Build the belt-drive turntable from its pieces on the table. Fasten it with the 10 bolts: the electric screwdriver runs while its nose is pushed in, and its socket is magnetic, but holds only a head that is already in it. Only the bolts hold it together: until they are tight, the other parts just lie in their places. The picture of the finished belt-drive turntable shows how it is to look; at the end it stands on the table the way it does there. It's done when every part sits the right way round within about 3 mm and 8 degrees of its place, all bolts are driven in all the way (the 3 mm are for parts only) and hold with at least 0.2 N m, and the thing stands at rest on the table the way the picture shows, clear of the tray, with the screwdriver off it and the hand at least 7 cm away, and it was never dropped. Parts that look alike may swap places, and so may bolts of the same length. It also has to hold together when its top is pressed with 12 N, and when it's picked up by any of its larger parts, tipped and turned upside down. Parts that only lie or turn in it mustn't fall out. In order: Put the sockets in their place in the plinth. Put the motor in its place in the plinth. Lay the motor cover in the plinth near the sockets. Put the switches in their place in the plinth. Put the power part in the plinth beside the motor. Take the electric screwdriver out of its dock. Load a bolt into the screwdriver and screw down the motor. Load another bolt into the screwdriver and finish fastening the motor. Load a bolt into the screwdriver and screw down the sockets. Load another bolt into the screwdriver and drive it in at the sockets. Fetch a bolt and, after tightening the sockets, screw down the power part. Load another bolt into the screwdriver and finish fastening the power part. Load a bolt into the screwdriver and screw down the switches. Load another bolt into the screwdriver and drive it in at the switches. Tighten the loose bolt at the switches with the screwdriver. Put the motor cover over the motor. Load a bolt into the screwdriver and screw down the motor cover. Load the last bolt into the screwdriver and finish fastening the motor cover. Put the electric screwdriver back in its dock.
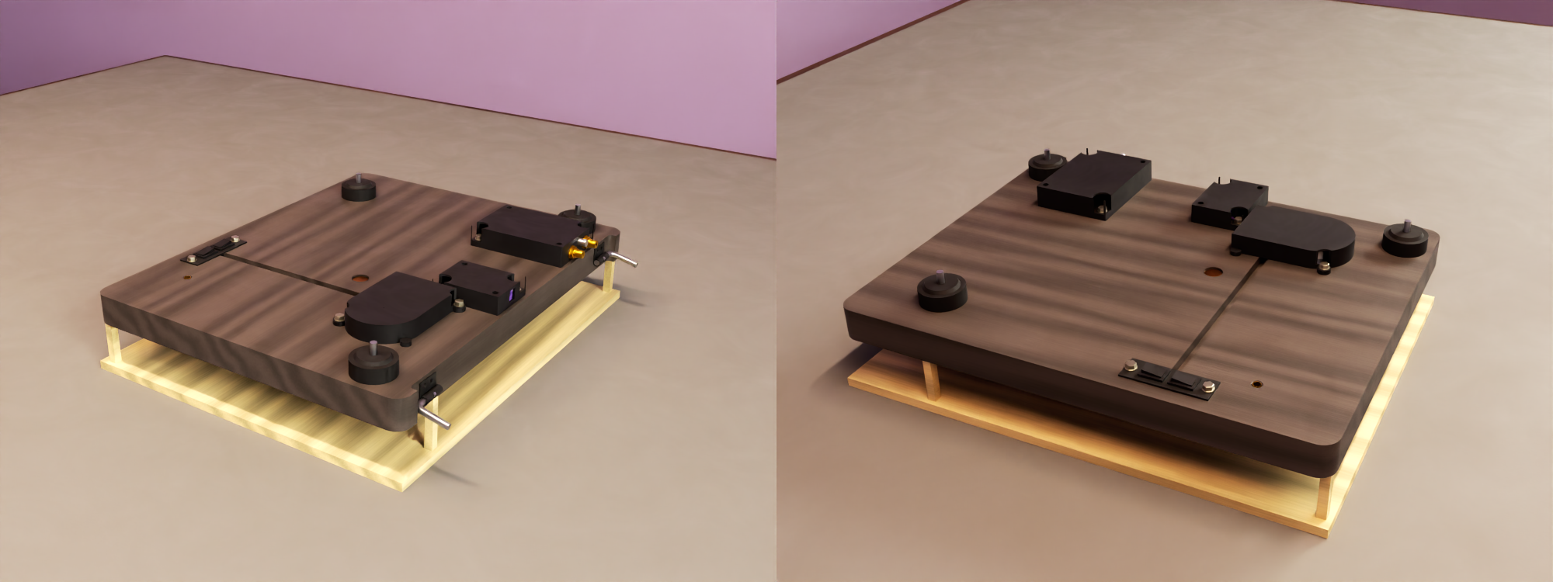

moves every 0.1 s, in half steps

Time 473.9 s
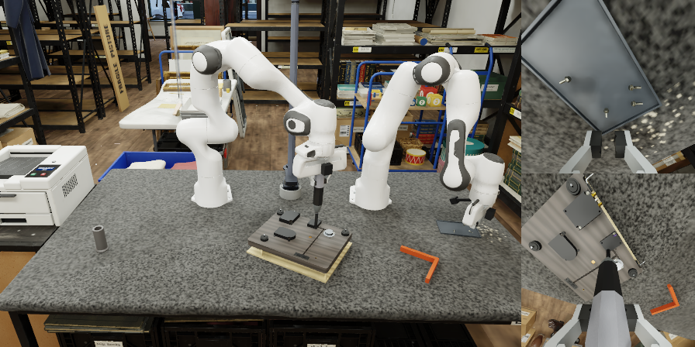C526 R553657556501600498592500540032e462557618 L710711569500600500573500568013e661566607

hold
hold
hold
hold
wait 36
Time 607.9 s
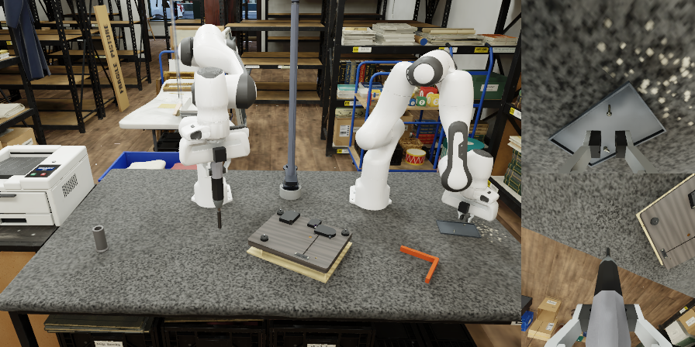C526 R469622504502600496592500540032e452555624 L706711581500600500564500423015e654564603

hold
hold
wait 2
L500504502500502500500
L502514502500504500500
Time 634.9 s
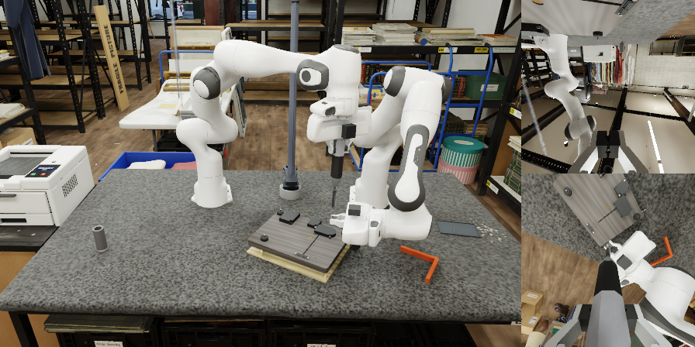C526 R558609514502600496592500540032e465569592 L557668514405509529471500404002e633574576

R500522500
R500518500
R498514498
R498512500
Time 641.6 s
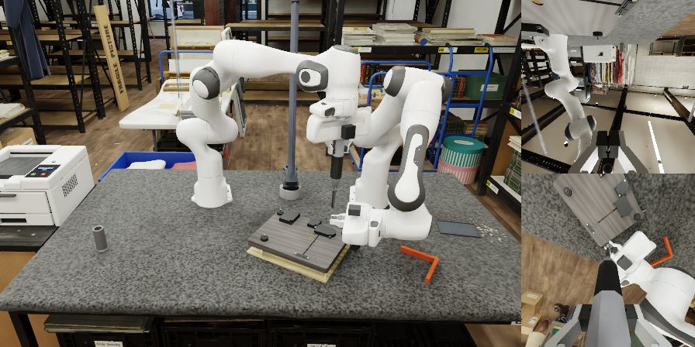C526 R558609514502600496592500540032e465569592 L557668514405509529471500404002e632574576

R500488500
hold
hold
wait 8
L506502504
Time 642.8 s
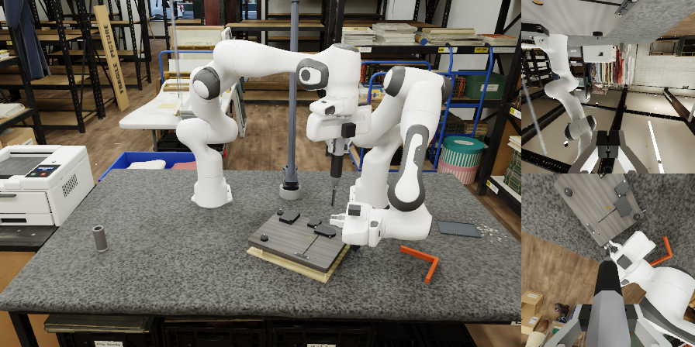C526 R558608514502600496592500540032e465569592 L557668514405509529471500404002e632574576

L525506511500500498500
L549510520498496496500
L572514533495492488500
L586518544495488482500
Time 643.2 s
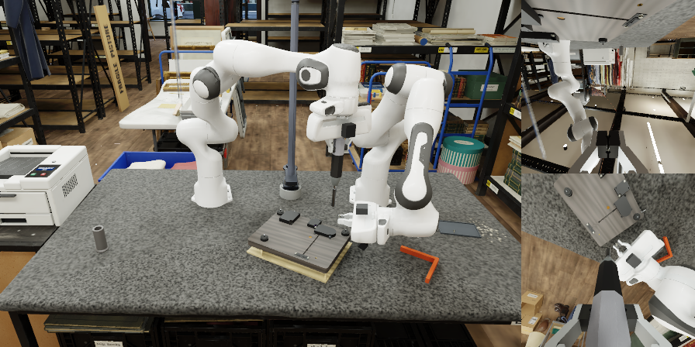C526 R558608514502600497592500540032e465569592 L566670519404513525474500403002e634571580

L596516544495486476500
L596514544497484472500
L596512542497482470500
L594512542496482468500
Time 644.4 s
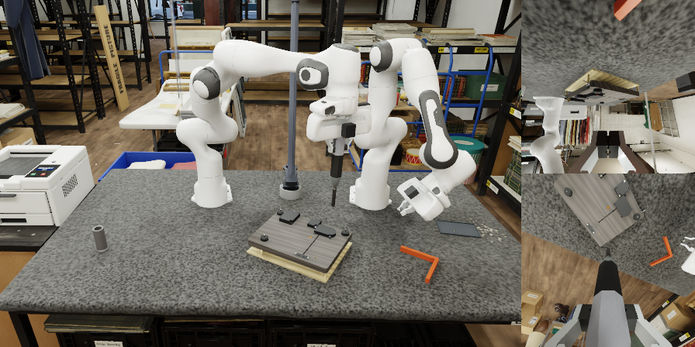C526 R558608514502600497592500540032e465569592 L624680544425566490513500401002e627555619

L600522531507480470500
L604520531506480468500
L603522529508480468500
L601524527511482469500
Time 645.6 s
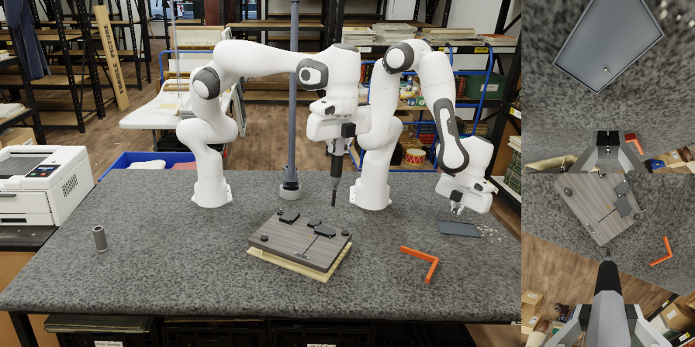C526 R558608514502600496592500540032e465569592 L689694568485598491554500416002e637556618

L590532550515482477500
L582540544513484479500
L568552537509490486500
L549556528506496492500e571532469
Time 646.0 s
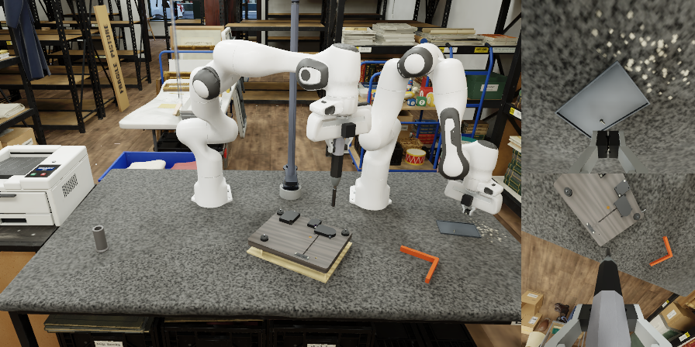C526 R558608514502600496592500540032e465569592 L706702577498600499563501422002e649560612

L527552517502498496500
L510538504
L502522498
hold
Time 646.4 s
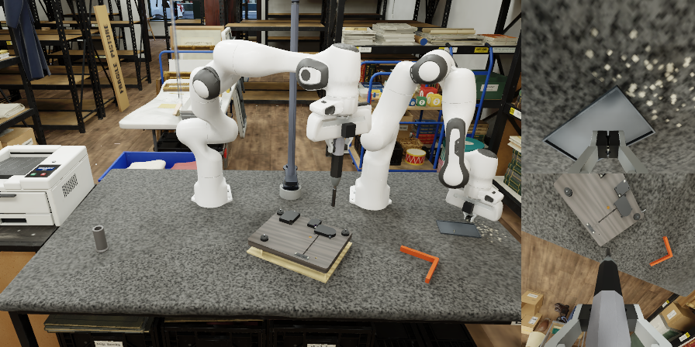C526 R558608514502600496592500540032e465569592 L709711579500600500563500423002e658564608

hold
hold
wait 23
L498502500
L498512500
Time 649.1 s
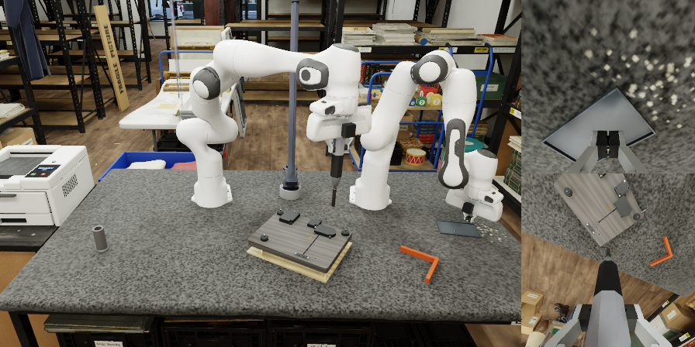C526 R558608514502600497592500540032e465569592 L709711579500600500563500423002e659564608

L498522500
L500524500
L500520498
L500518498
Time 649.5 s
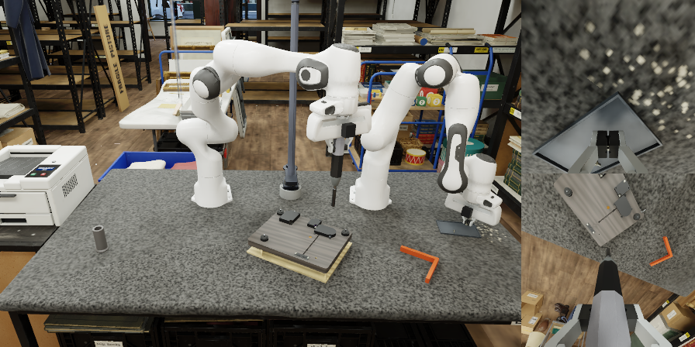C526 R558608514502600496592500540032e465569592 L709716579500600500563500423002e662567606

L500516500
L500510500
L500504500
hold
L500502500
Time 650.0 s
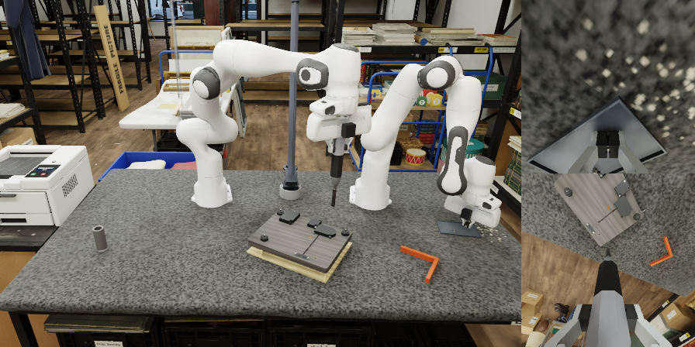C526 R558608514502600496592500540032e465569592 L709717579500600500563500423002e664569604

hold
L500502500500500500515
L500500500500500500507
hold
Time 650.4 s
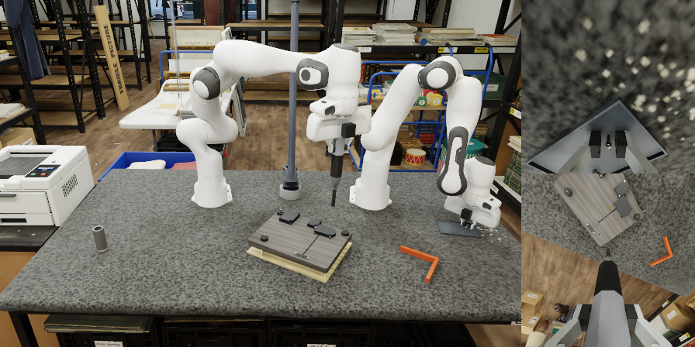C526 R558608514502600496592500540032e465569592 L709718579500600500563500423017e665569604

L500500500500500500495
hold
hold
L500500500500500500497
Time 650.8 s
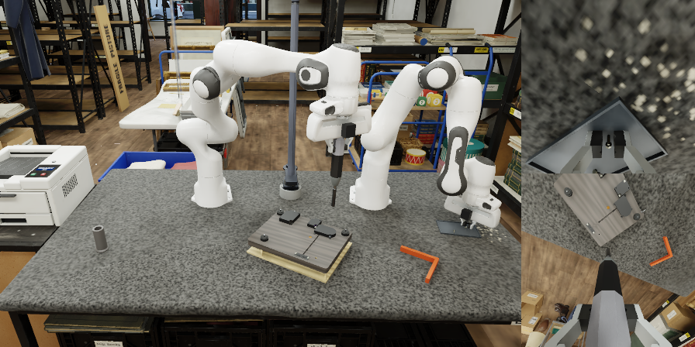C526 R558608514502600496592500540032e465569592 L709718579500600500563500423012e665569604

hold
hold
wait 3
L500496500
L500486500
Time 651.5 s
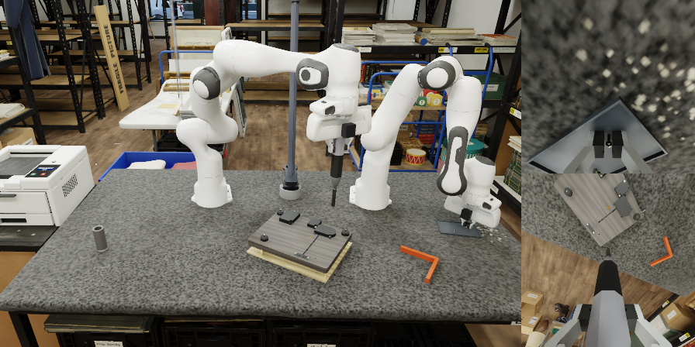C526 R558608514502600497592500540032e465569592 L709717579500600500563500423008e664569604

L500474500
L500466500
L498468500
L498480500
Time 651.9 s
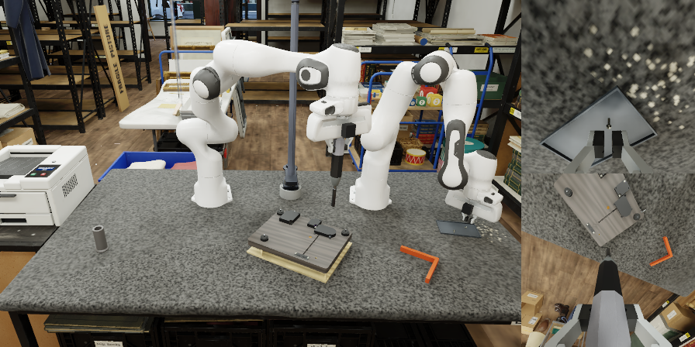C526 R558608514502600497592500540032e465569592 L709711579500600500563500423008e659565608

hold
hold
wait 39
L502510500
L502520500500502500500
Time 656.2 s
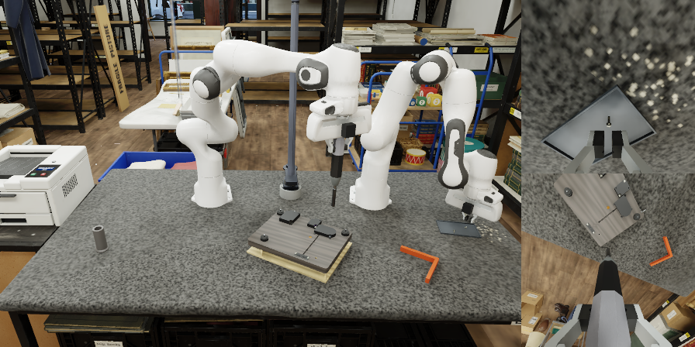C526 R558608514502600496592500540032e465569592 L709711579500600500563500423008e659565608

L500526500
L500522498
L500518500
L500514500
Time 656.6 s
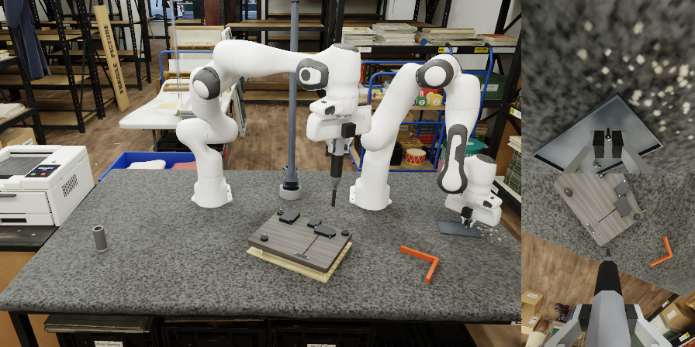C526 R558608514502600496592500540032e465569592 L709716579500600500563500422008e663568605

L500512500
L500508500
hold
L500502500
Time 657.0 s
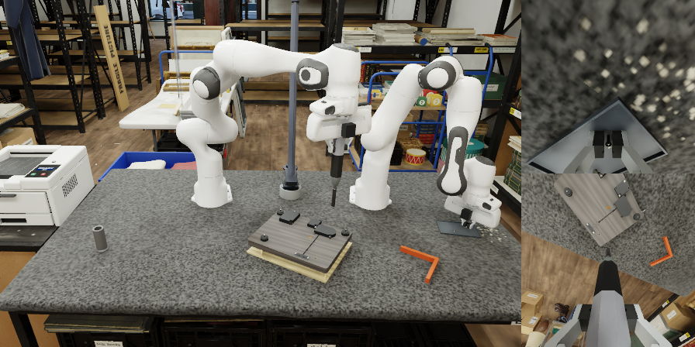C526 R558608514502600496592500540032e465569592 L709718579500600500563500422008e665569604

hold
L500502500
L500500500500500500497
hold
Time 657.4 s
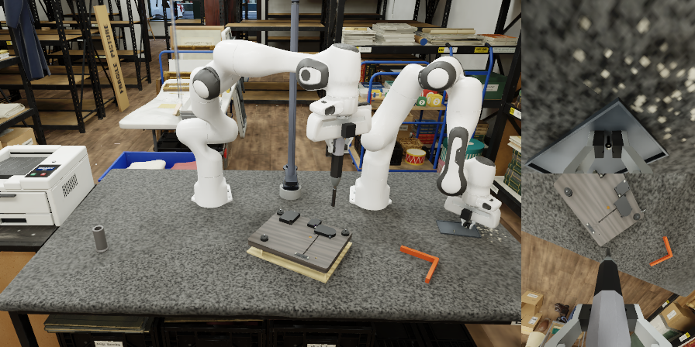C526 R558608514502600496592500540032e465569592 L709718579500600500563500422008e665569604

L500500500
L500500500500500500497
hold
hold
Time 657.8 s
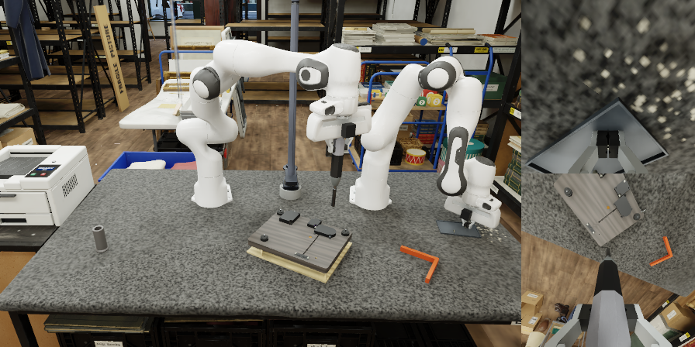C526 R558608514502600496592500540032e465569592 L709718579500600500563500422002e665569604

L500500500500500500504
hold
hold
hold
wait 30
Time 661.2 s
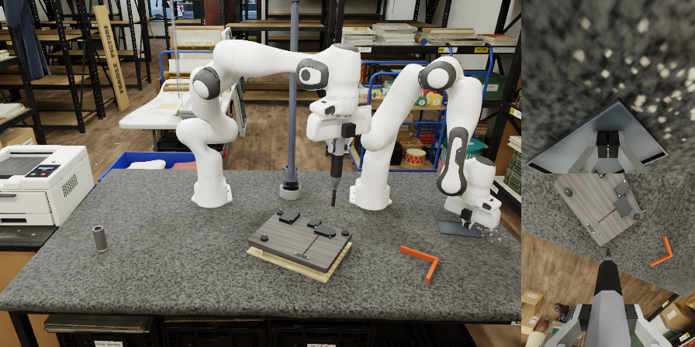C526 R558608514502600496592500540032e465569592 L709718579500600500563500422002e665569604

L500486500
L500468498
R500496498 L493446484498502500500
L476438467496504504500
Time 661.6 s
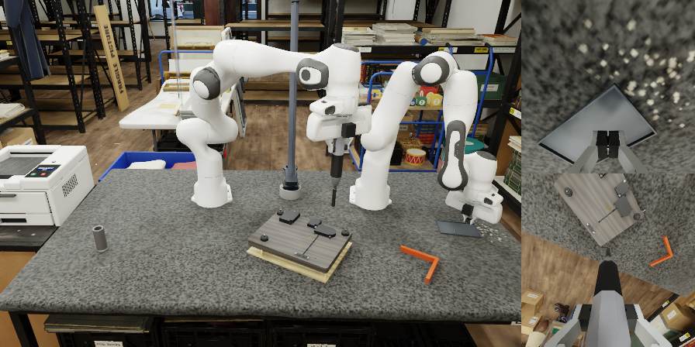C526 R558608514502600497592500540032e465569592 L708710577500600499562499422002e660565607

L459440446494506510500
L447452430491508514500
L434464421487510521500
L426470421483512523500
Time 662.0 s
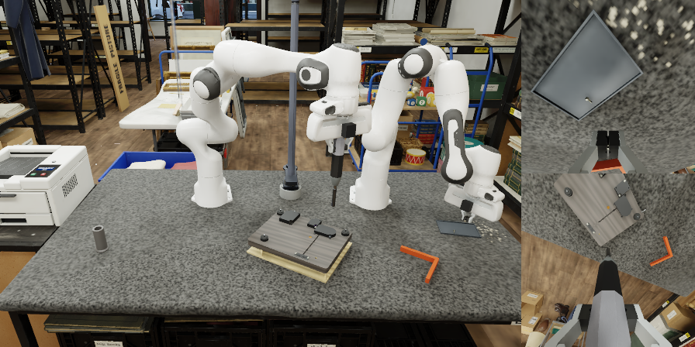C526 R558608514501600497592500540032e466569592 L696701562489599492557500418002e649560611

L422474424483514525500
L422476426485514525500
L419478430485514527500
L415476436485514527500
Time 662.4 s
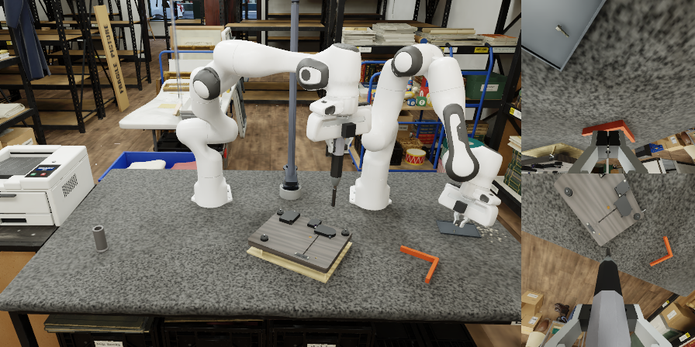C526 R558608514502600497592500540032e465569592 L679696547471594484549500413002e644559610

L411474446485514527500
L410472454487514527500
L408470460487514529500
L404470466489514529500
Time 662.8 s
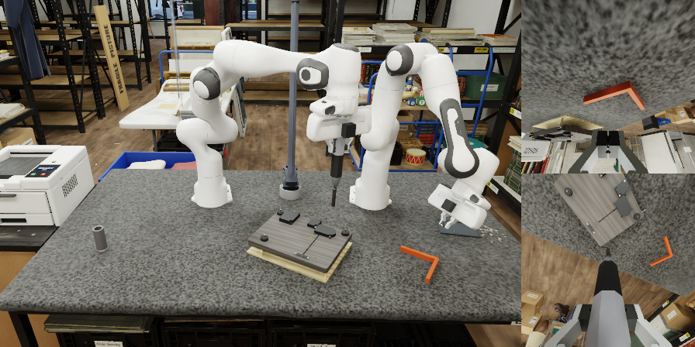C526 R558608514502600497592500540032e466569592 L660690538452585479540500408002e639558610

L401474471489512529500
L401478471489512529500
L399478473489514529500
L401478475491514528500
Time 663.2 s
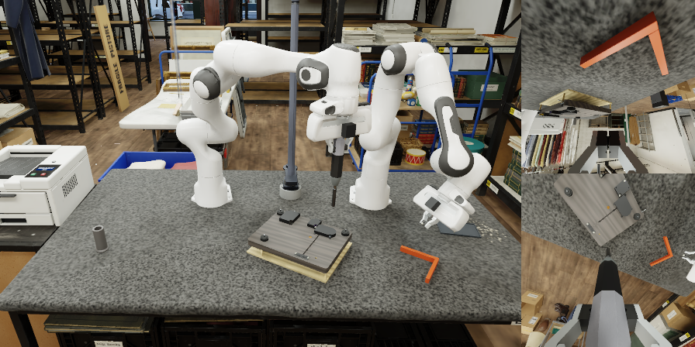C526 R558608514502600497592500540032e466569592 L639685532435573479530500405002e635557610

L399478477491514528500
L401478479493512530500
L401476479493512530500
L401478481493514530500
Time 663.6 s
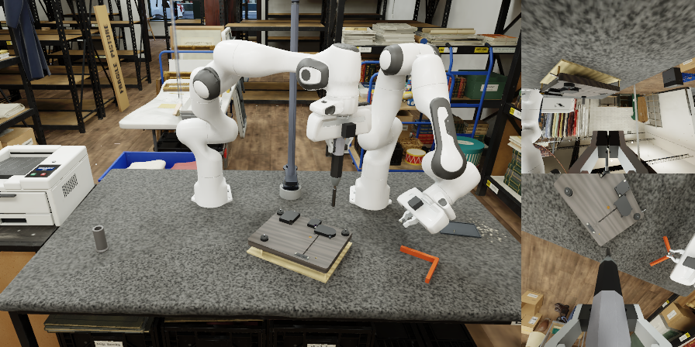C526 R558608514502600496592500540032e465569592 L618680527420557483521500402002e634558607

L401480481493514530500
L399480479495512530500
L399480479495512528500
L397480481495514528500
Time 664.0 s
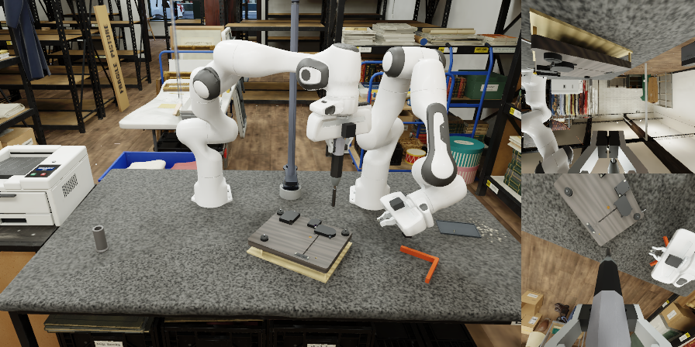C526 R558608514502600496592500540032e465569592 L597676523409539489511500401002e636560601

L401480479497514530500
L401480477499512530500e530530449
L403482479499512530500
L403480479499512528500
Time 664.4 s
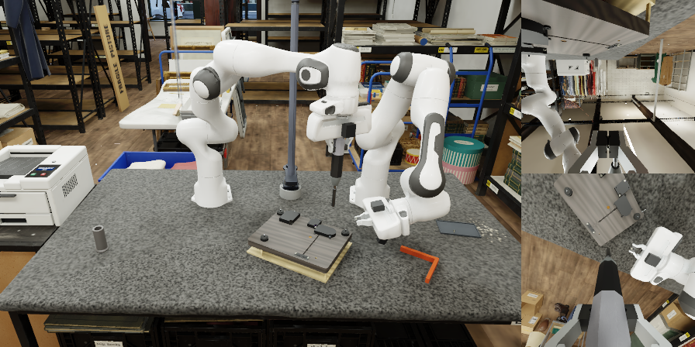C526 R558608514502600496592500540032e465569592 L576672518402520499501500400002e641565591

R500498500 L405480480501510522500
L411480482501506516500
L429484487500502510500
L451492490
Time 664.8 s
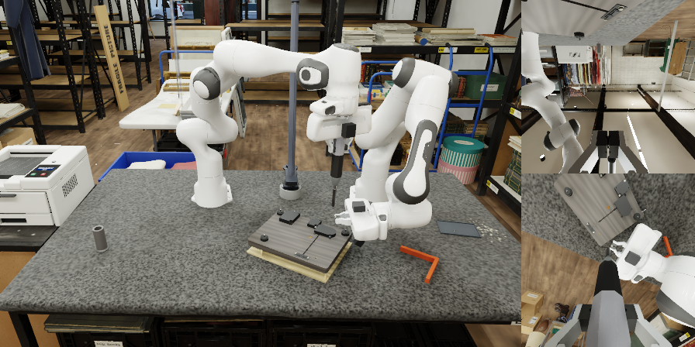C526 R558608514502600496592500540032e466569592 L560668515400509503497500400002e641570583

L474498493
hold
hold
hold
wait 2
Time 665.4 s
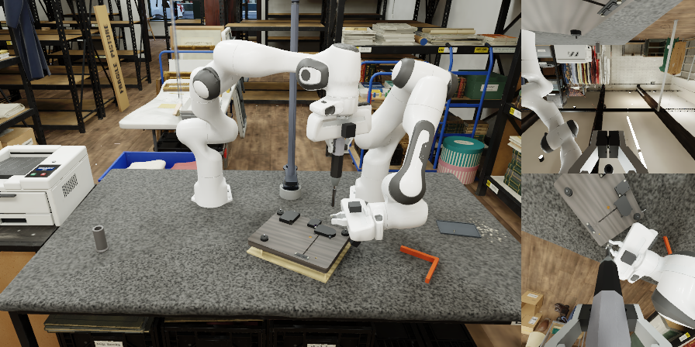C526 R558608514502600496592500540032e465569592 L557668514400509503497500400002e640571582

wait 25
R500500500
R502510502
R502520502
R500522500
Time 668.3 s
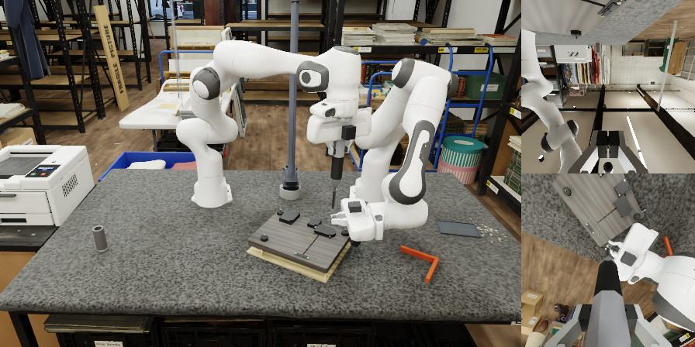C526 R558611514502600496592500540032e465569592 L558668514400509503497500400002e640571582

R498520498
R500514498
R500512500
R500508500
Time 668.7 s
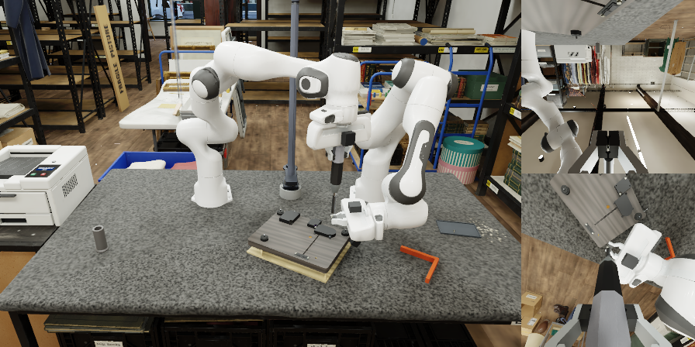C526 R558615514502600497592500540032e465569592 L558668514400509503497500400002e640571582

R500506502 L500498500
R500504502
R500506500
R498506500
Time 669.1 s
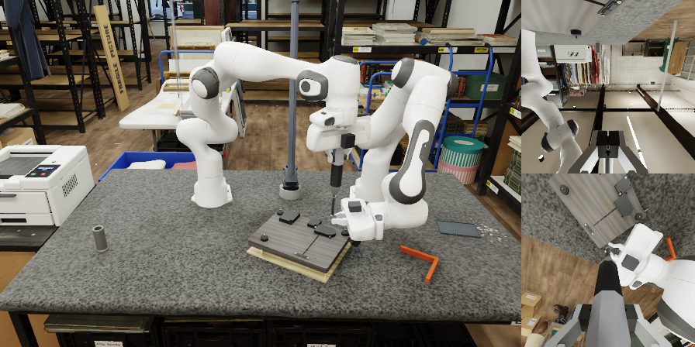C526 R558616514502600496592500540032e465569592 L558668514400509503497500400002e640571583

R498508500
R498508500
R500512500
R500516500
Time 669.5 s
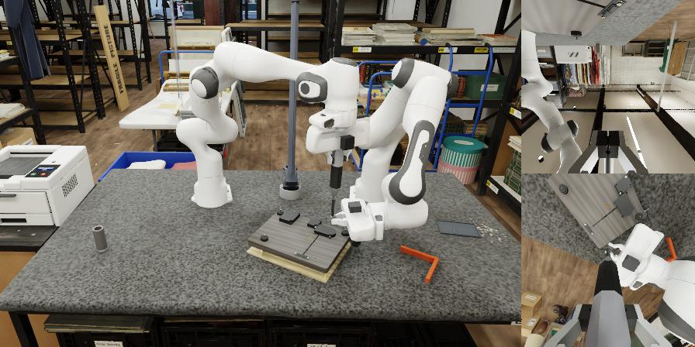C526 R558617514502600496592500540032e464569592 L558668514401510503497500400002e640571582

R500516500
hold
R500510502
hold
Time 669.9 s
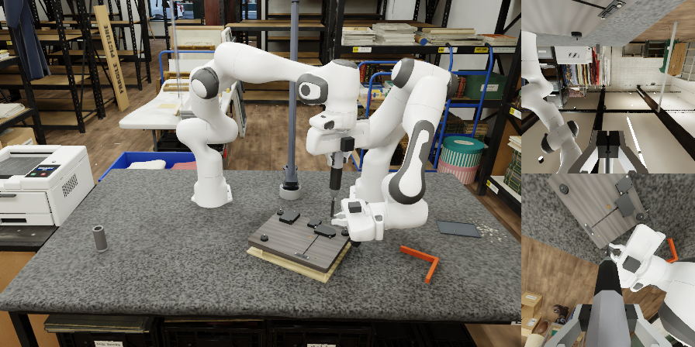C526 R558619514501600496592500540032e464569592 L558668514401510503497500400002e640571582

R500506500
R502498500
R502492498 L500496500500500502504
hold
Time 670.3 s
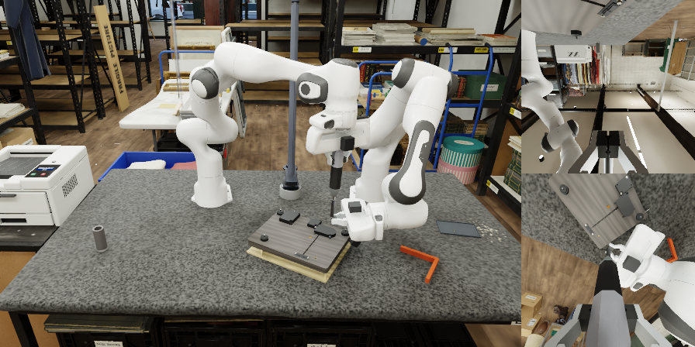C526 R558618514501600497592500540032e465569592 L557668514400509503497500400002e640571582

R500500500 L500500500500500500500
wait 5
L500498500
hold
hold
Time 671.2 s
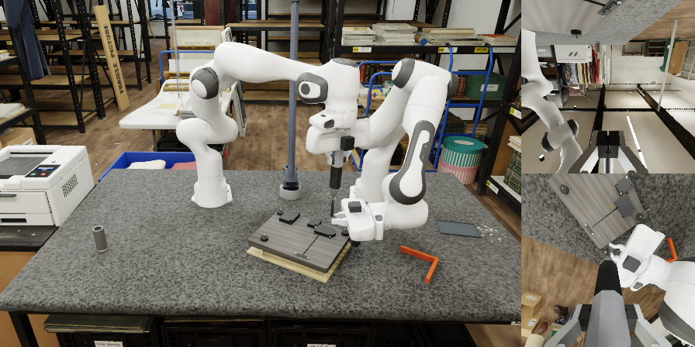C526 R558618514501600497592500540032e464569592 L558668514400509503497500400002e640571582

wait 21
L500500500500500500515
L500500500500500500511
hold
hold
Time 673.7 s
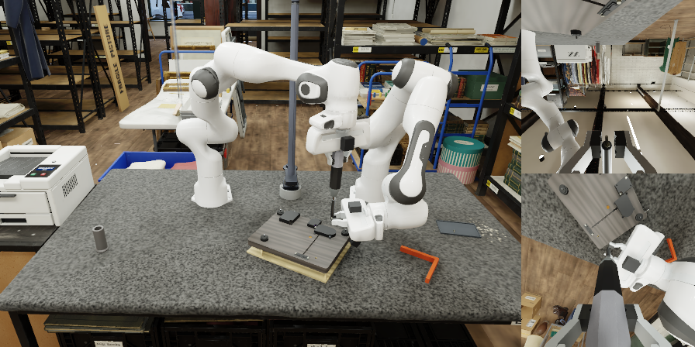C526 R558618514502600497592500540032e464569592 L558668514400509503497500400013e640571582

hold
hold
hold
hold
R500490500
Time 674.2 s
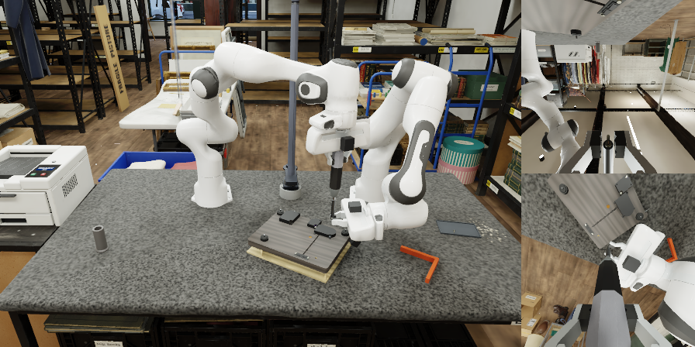C526 R558618514502600497592500540032e464569592 L558668514400509503497500400013e640571582

R498476500
R497468518 L510498500
R498470552 L532496494
R500484584 L557490481500500498500
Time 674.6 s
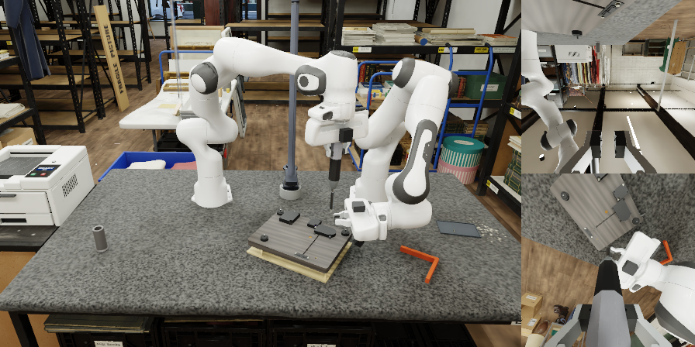C526 R558613521502600497592500540032e463566596 L562667513400509503497500400013e641570583

R499504598 L574482460500500494500
R495518600 L581474444499500488500
R497522600 L581468440499500482500
R501526596 L579464442499500476500
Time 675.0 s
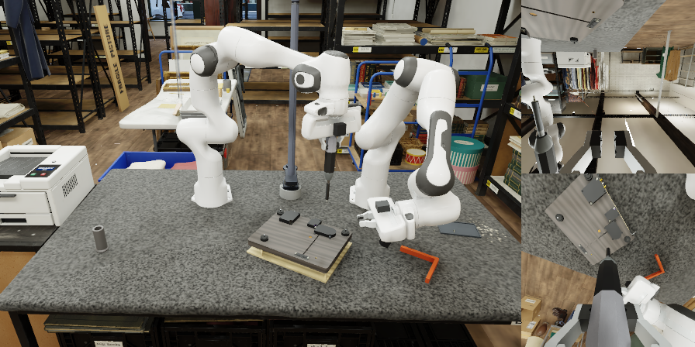C526 R557617542502600496592499540032e461558615 L579662503402519503497500400013e643569586

R500538590 L577462444499500472500
R500554578 L577462444499498470500
R499572564 L577464442499492470500
R498584542 L577466442499486472500
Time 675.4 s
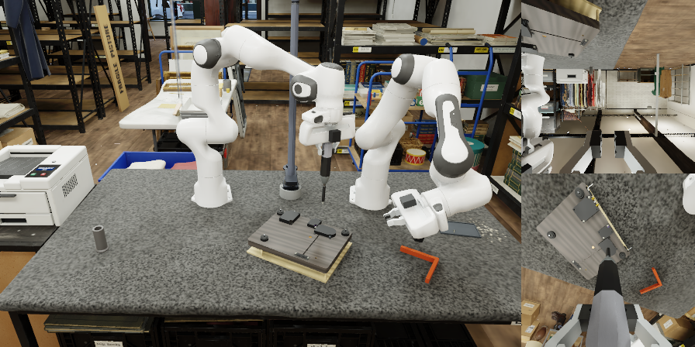C526 R557630557502600496592500540032e461556629 L595654491408540499501501400013e641566590

R499586524 L581468442501480472500
R500574510 L586470446501474470500
R500554502 L592472448503472470500
R500532498 L596476457503474472500
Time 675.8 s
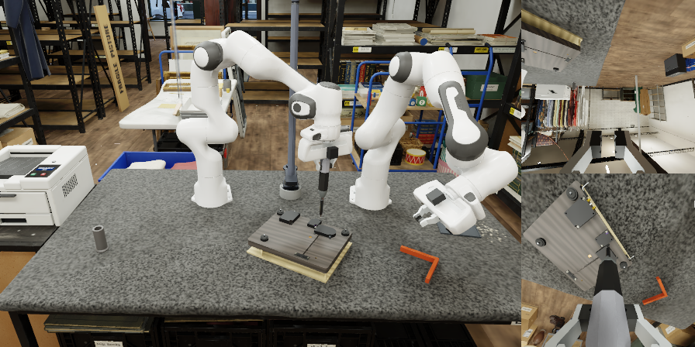C526 R557645559501600496592500540032e462556625 L614647480420558485519501402013e640564593

L601478469505474472500
R500500500 L603482481507472472500
L608486489509472472500
L608494499511472471500
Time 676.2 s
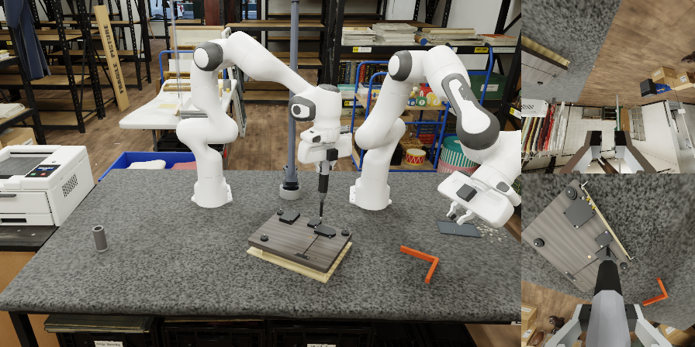C526 R557646559502600496592500540032e462556624 L636644476437573475538501407013e640562596

L604492507511474471500
L601494513513474473500
L601502517515474473500
L603506519515474475500
